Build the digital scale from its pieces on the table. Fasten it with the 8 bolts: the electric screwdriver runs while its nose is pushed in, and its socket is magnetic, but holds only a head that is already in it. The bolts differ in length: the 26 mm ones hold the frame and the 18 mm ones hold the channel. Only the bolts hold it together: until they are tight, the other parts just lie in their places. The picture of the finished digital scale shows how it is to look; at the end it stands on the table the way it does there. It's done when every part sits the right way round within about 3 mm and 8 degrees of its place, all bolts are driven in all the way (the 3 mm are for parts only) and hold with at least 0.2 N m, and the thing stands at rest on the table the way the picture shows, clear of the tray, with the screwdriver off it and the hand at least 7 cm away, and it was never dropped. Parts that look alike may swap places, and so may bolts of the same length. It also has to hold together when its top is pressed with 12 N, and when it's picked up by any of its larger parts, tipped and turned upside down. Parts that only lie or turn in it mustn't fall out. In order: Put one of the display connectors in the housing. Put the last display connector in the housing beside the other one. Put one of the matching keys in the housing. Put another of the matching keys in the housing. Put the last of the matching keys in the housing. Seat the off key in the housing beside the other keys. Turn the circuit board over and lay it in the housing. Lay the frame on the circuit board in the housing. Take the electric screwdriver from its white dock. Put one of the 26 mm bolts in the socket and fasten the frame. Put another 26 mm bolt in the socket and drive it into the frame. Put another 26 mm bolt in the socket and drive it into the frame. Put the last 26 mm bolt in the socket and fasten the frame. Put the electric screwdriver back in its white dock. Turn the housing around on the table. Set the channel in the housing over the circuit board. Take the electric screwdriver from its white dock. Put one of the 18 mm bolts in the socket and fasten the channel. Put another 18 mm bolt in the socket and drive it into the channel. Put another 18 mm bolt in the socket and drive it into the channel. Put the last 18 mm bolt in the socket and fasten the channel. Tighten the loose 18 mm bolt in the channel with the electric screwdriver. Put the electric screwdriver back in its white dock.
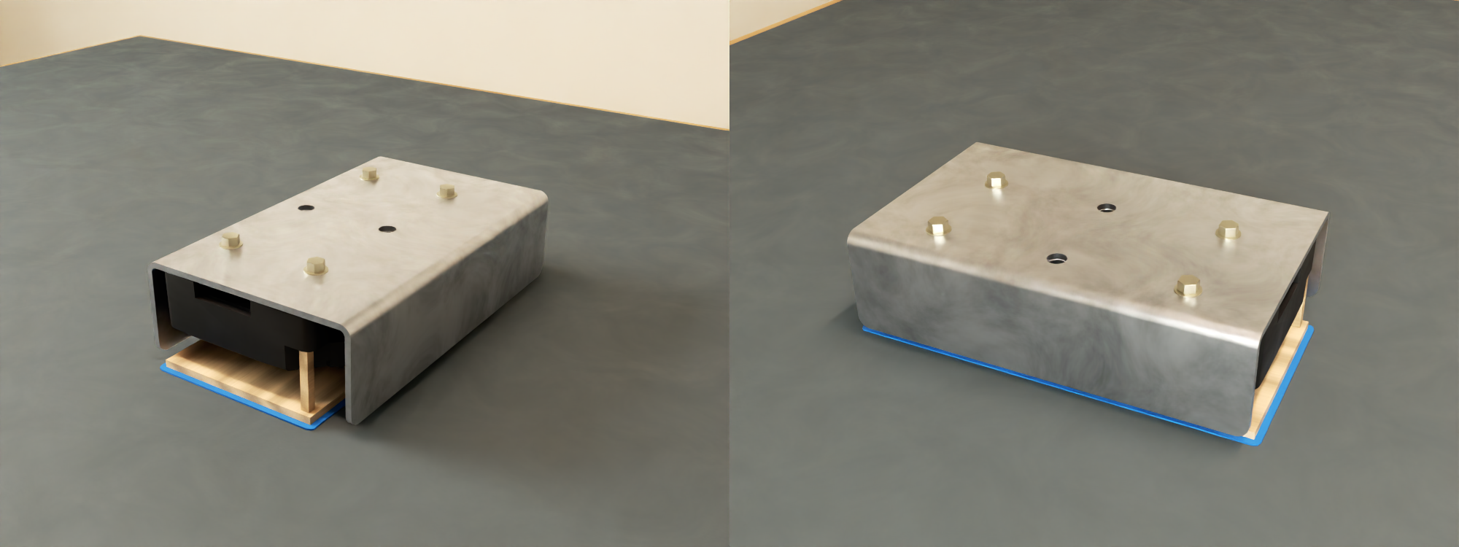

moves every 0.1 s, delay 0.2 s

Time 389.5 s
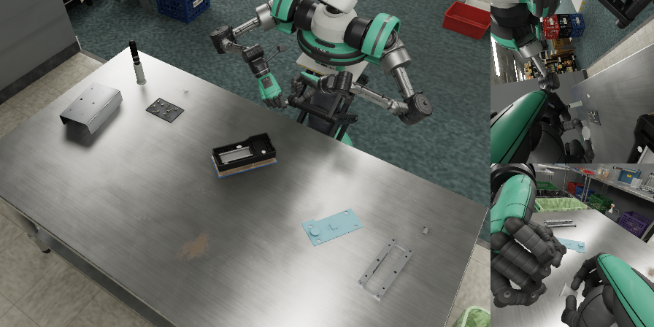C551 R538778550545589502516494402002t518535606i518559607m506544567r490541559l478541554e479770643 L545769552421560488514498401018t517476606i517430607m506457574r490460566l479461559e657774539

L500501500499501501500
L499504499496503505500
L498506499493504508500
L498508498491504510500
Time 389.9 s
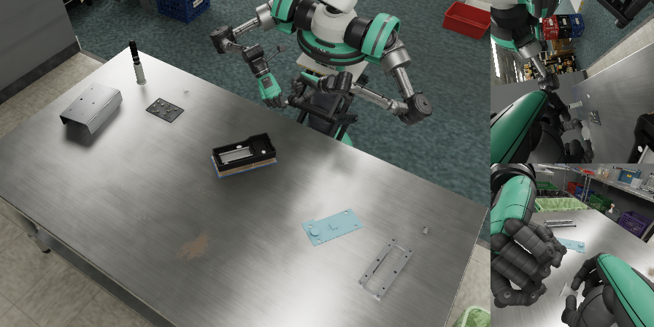C551 R538778550545589502516494402002t518535606i518559607m506544567r490541559l478541554e479770643 L545770552419558488512495401018t517476606i517430607m506457574r490460566l479461559e658775540

L497509498491505511500e509506506
L495508498493504509500
L492507499495503506500
R500500500 L490506499
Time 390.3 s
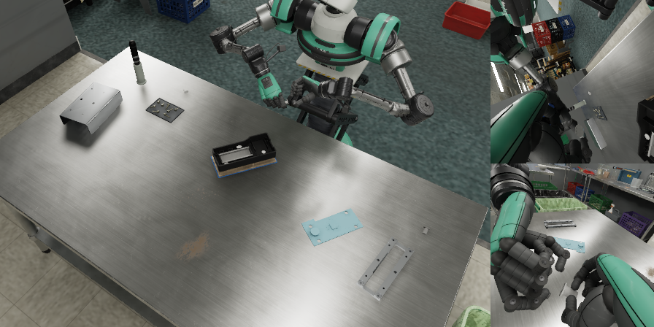C551 R538778550545589502516494402002t518535606i518559607m506544567r490541559l478541554e479770643 L543773551411544487507484401018t517476606i517430607m506457574r490460566l479461559e661778542

L491505499500500501500
hold
hold
hold
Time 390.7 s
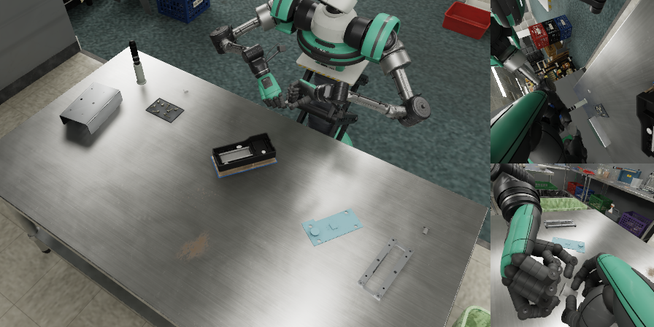C551 R538778550545589502516494402002t518535606i518559607m506544567r490541559l478541554e479770643 L540775550410541487506483402018t517476606i517430607m506457574r490460566l479461559e658780542

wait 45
L500500500
L500501500t500497500i500503500
Lt500499500i500501500
Lt500498499i500502499m500500498r500499498l500500498
